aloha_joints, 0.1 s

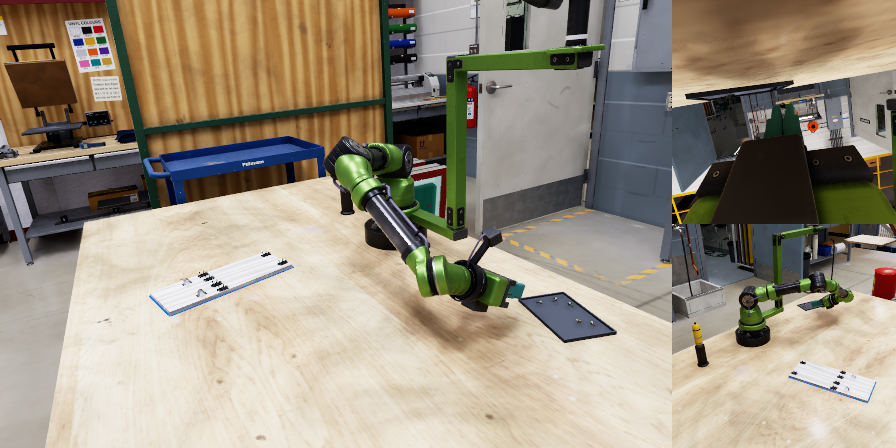R joints -37 74 50 73 -20 95 33, 28 452 51, -90 -11 -42, 12 -99 0, 6. Camera 621 1013 473, -38 -86 -33, -90 43 -8
[-0.649, 1.287, 0.880, 1.271, -0.345, 1.651, 0.579, 0.07]

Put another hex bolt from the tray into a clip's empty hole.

[-0.462, 1.156, 0.856, 1.488, -0.204, 1.398, 0.693, 0.00]
